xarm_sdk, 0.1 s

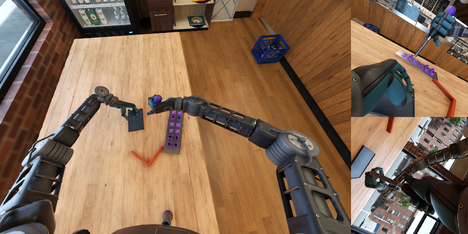R 522 174 233, 58 81 -1, -81 58 6, 0, tips 66 95 79, 21 30 73, 5 27 64, -12 29 62. L 463 282 61, -73 -45 -51, -58 81 12, 0, tips 18 -39 106, 20 -51 108, 7 -45 63, -10 -43 56. Base. Head 7 66. Camera 219 7 710, 41 5 -91, 12 -99 0
right.set_servo_cartesian([522.3, 174.4, 232.6, 100.7, 86.5, 155.1])
right.set_gripper_position(0)
right.move_thumb(66.5, 95.0, 78.6)
right.move_index(21.1, 30.2, 72.5)
right.move_middle(4.9, 27.4, 64.0)
right.move_ring(-11.8, 28.6, 62.1)
left.set_servo_cartesian([463.3, 282.0, 61.1, 167.2, -58.7, -133.5])
left.set_gripper_position(0)
left.move_thumb(18.0, -38.8, 106.0)
left.move_index(20.2, -51.1, 107.9)
left.move_middle(6.5, -45.4, 63.1)
left.move_ring(-9.9, -43.0, 56.0)
base.move(0.0, 0.0, 0.0)
head.move(7.0, 65.6)

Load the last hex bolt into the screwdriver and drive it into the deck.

right.set_servo_cartesian([492.5, 211.0, 232.5, 51.3, 83.6, 106.4])
right.move_thumb(64.4, 95.7, 79.4)
right.move_index(21.2, 30.0, 67.2)
right.move_middle(4.9, 30.1, 60.4)
right.move_ring(-11.7, 32.0, 56.8)
left.set_servo_cartesian([459.3, 283.6, 64.6, 151.9, -66.7, -113.5])
left.move_thumb(18.6, -43.0, 104.1)
left.move_index(20.4, -46.8, 105.2)
left.move_middle(6.6, -44.8, 63.6)
left.move_ring(-9.9, -42.9, 56.4)
base.move(0.0, -0.1, 0.0)
